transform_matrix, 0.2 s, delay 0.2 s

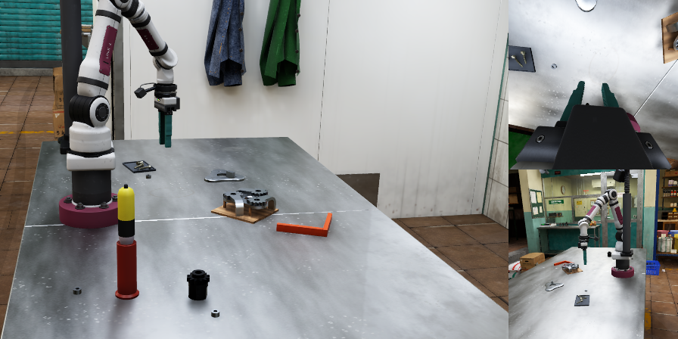R 219 216 909, 0 -2 -100, 27 -96 2, 33. Camera -17 -1705 1391, 25 93 -28, 97 -25 4
matrix: 0.964 0.266 0.002 0.219 0.266 -0.964 -0.020 0.216 -0.004 0.020 -1.000 0.909; gripper: 0.033

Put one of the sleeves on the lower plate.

matrix: 0.942 0.335 0.001 0.192 0.335 -0.942 0.003 0.294 0.002 -0.003 -1.000 0.857; gripper: 0.028
